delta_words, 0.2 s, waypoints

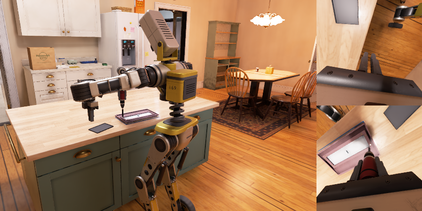R -267 450 1607, 0 100 0, -94 0 -35, 35. L -398 481 1234, 0 100 0, 71 0 -70, 9. Base. Camera 620, 1 30 95, 100 -2 0

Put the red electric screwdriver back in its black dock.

R right 10 up 30 away 10 tipaway 0 close 35 L right 0 open 1 B500500499
